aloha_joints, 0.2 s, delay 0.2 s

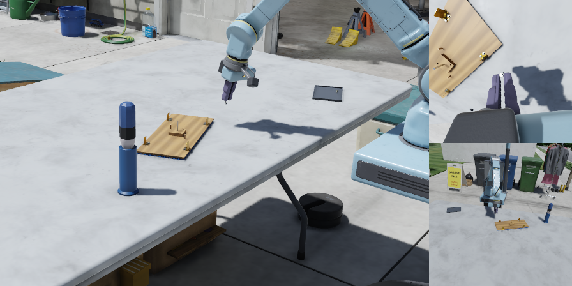R joints -23 40 -5 100 -2 32 13, 595 194 91, 21 7 -97, -11 -99 -10, 6. Torso joints 461. Base. Camera -469 1702 680, 55 -75 -37, -80 -60 4
[-0.402, 0.692, -0.080, 1.751, -0.030, 0.555, 0.231, 0.08, 0.461, 0.000, 0.000, 0.000]

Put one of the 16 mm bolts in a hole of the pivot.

[-0.549, 0.747, -0.099, 1.677, -0.051, 0.382, 0.284, 0.00, 0.461, 0.000, 0.000, 0.000]
